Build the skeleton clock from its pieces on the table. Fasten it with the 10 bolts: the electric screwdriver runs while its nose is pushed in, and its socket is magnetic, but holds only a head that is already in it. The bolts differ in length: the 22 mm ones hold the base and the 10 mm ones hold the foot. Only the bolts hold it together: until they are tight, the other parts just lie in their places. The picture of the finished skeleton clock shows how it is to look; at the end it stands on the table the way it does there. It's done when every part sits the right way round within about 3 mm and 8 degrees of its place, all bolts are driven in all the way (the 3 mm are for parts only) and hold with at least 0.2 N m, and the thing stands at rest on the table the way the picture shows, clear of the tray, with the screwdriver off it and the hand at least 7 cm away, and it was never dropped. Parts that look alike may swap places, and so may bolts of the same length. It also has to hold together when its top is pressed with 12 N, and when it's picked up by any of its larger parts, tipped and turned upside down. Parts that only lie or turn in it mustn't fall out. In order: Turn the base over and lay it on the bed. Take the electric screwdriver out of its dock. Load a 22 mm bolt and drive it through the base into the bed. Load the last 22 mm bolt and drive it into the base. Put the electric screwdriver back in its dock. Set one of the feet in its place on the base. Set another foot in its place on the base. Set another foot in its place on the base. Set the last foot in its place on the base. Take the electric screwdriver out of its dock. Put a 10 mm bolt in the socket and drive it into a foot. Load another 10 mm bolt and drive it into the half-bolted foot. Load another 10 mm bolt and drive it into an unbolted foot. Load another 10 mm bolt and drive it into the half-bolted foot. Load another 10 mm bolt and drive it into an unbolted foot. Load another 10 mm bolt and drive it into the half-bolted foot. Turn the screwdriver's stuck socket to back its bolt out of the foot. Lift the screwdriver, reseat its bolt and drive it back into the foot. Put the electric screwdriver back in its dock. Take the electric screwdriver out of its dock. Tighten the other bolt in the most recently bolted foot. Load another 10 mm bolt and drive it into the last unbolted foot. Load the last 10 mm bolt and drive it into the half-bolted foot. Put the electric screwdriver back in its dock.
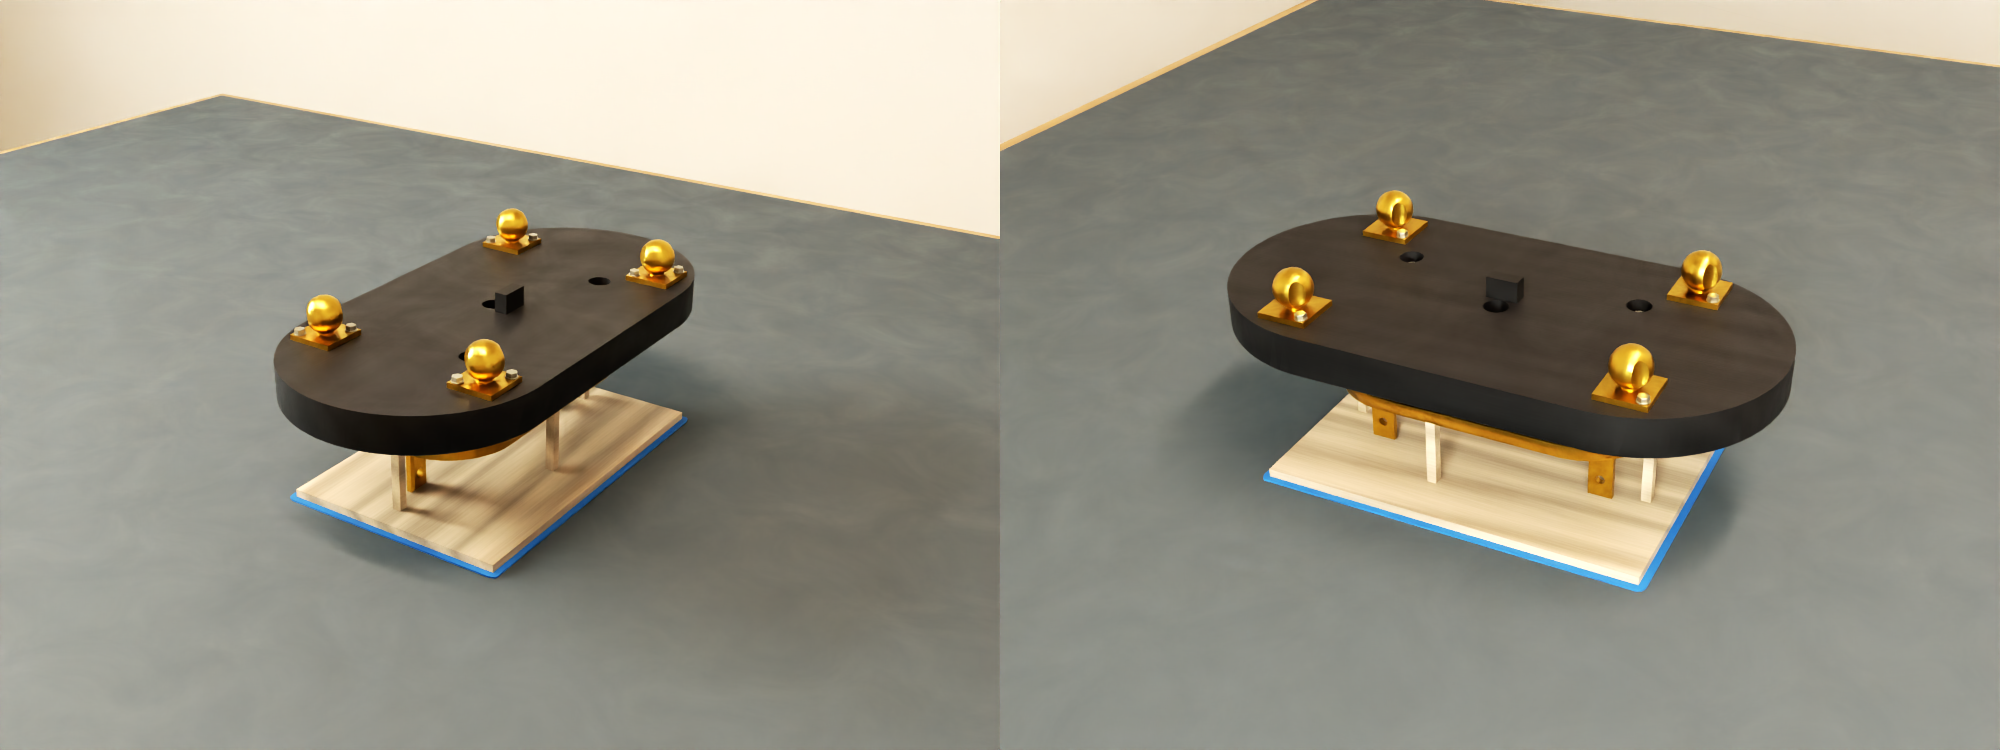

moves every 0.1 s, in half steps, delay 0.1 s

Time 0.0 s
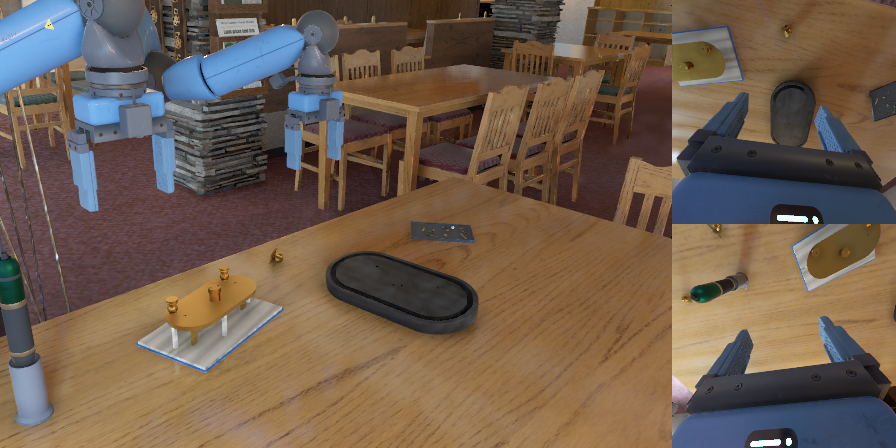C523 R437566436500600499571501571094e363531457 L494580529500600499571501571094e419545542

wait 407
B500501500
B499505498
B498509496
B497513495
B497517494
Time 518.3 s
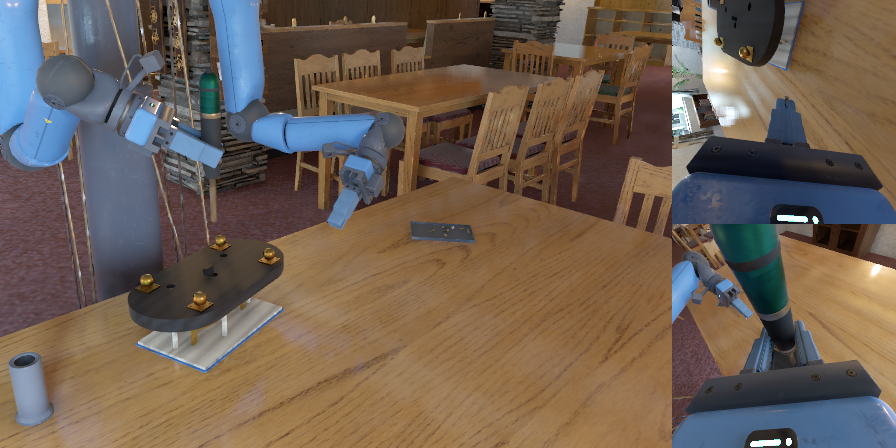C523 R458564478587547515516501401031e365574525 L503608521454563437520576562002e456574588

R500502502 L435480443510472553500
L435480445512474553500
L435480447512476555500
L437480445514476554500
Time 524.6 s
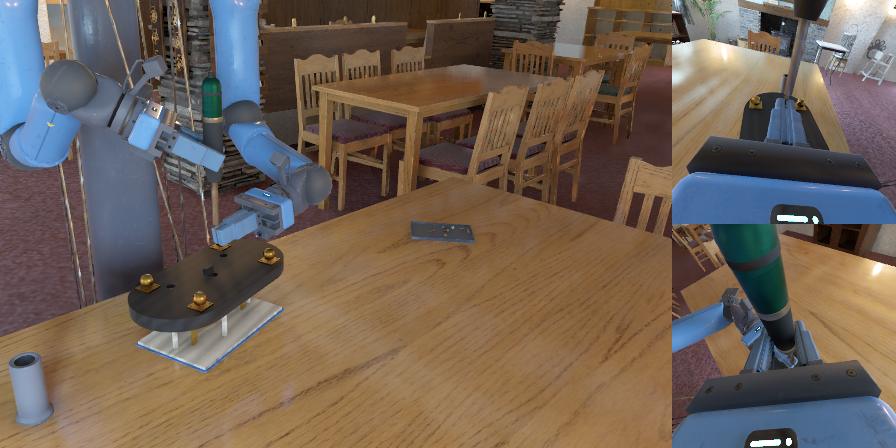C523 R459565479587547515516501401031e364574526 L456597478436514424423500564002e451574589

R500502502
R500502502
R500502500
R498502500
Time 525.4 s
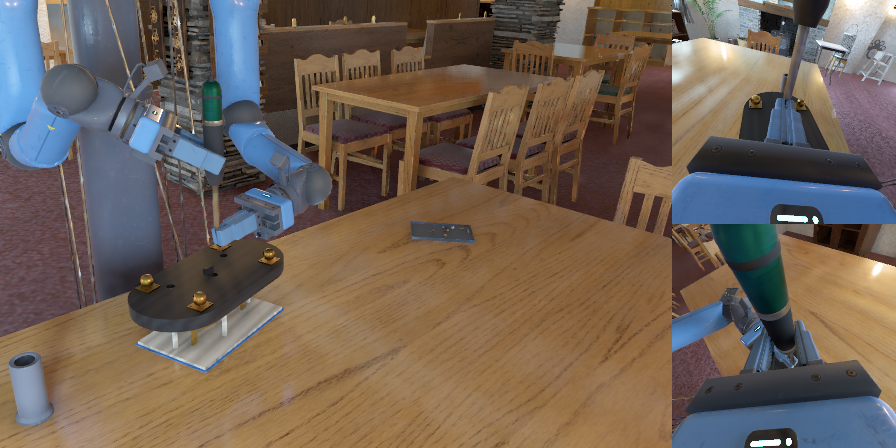C523 R459566479587547515516501401031e363574527 L456597478436514424423499564002e451574589

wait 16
R500498500
R500494500
R500494500
R502494500
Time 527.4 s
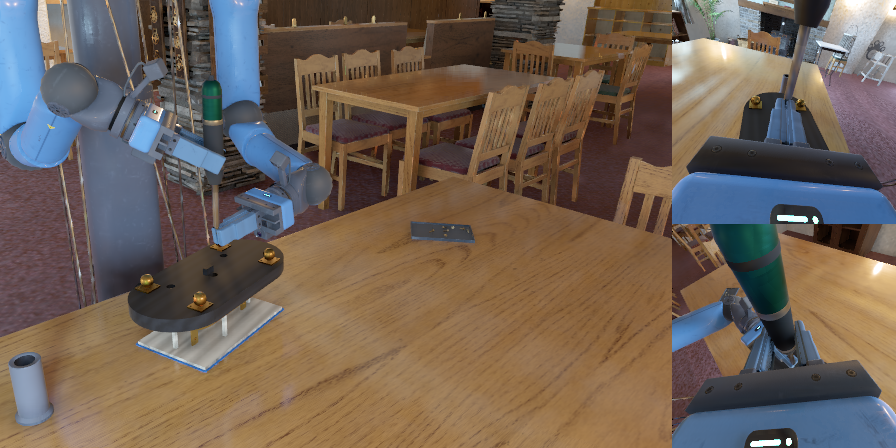C523 R459566479587547515516501401031e364574526 L456597478436514424423499564002e451574589

R502496500
R500498500
R498502500
hold
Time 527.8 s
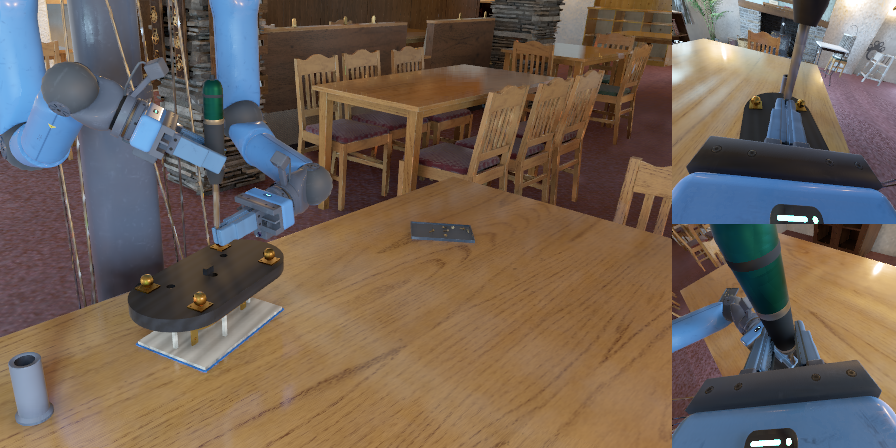C523 R459566479587547515516501401031e364574526 L456597478436514424423499564002e451574589

R498500500
R498500500
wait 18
R500502500
R500504502
R500508502
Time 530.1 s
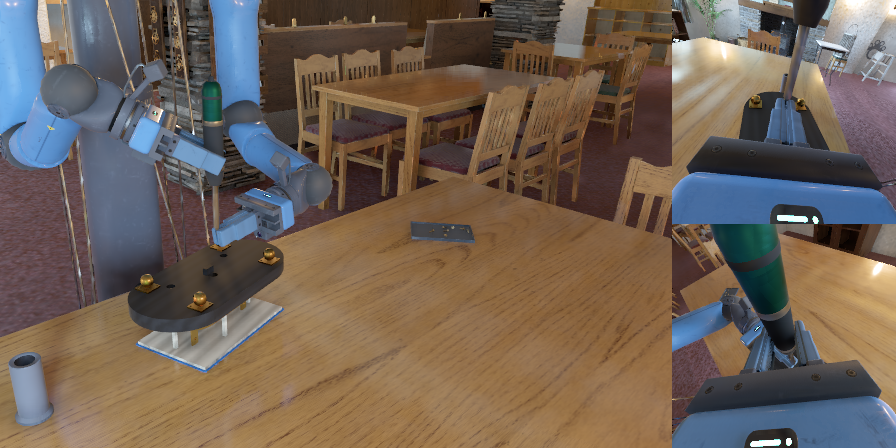C523 R459567479587547515516501401031e363574526 L456597478436515424423499564002e451574589

R500510500
R498510500
hold
hold
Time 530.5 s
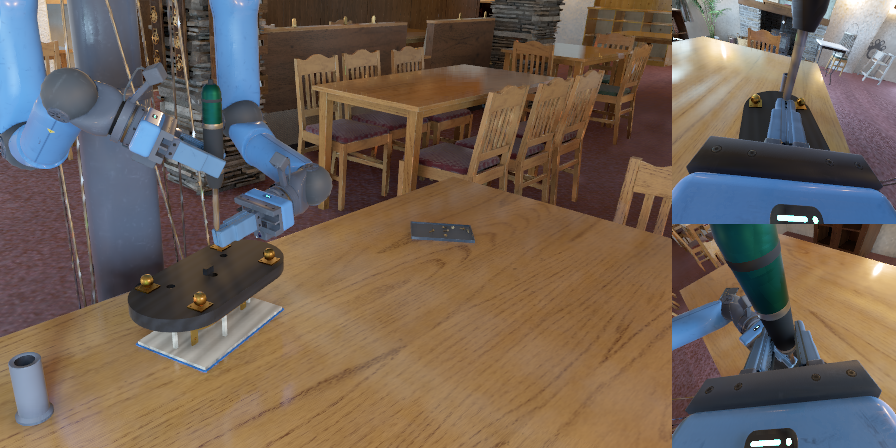C523 R459568479587546515516501401031e363574527 L456598478436515424423499564001e451574589

R500506502
R500506502
hold
hold
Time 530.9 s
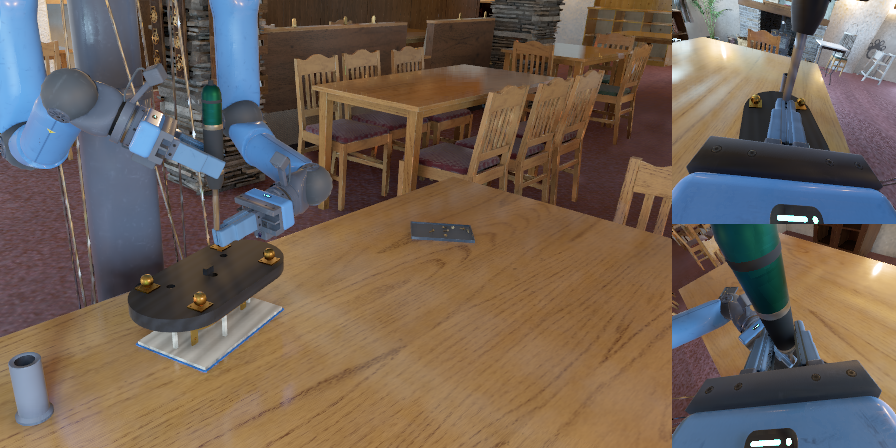C523 R459568479587547515517501401030e363574527 L456598478436515424424499564001e451574589

R500502502
R500498502
R500496502
hold
